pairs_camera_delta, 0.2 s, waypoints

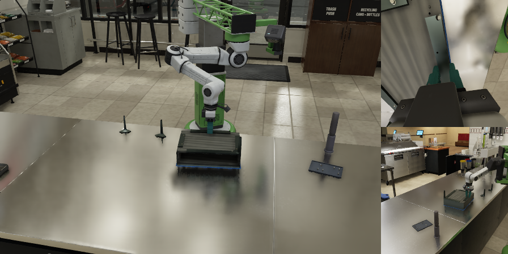R 104 16 1894, 0 90 44, 9 -44 89, 25. Base. Camera 965, -1 -89 -45

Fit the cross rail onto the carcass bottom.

position x=+1 y=+3 z=+3 grip=-25 | base forward=+0 left=+0 turn_left=+0.0
